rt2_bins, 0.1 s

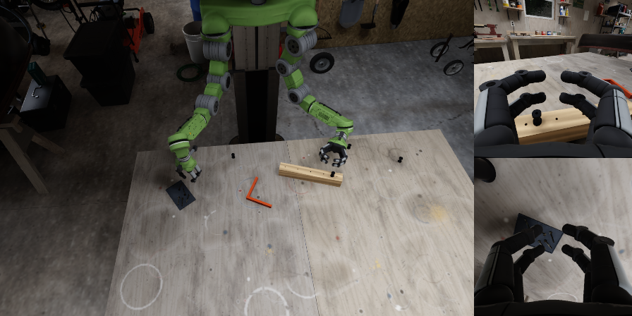R 559 -368 138, 0 -1 -100, 50 87 -1, 28, tips 18 -22 147, 18 22 147, -18 22 147, -18 -22 147. L 553 295 151, 86 -50 0, -50 -86 1, 19, tips 18 17 130, 18 -18 130, -18 -18 130, -18 18 130. Base. Camera 1308 -102 1286, -59 -3 -81, 4 100 -7

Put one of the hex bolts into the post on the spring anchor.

0 128 128 128 128 128 128 198 128 128 128 128 128 128 128 128 128 128 128 128 128 128 128 128 128 128 218 128 128 128 128 128 128 128 128 128 128 128 128 130 110 128
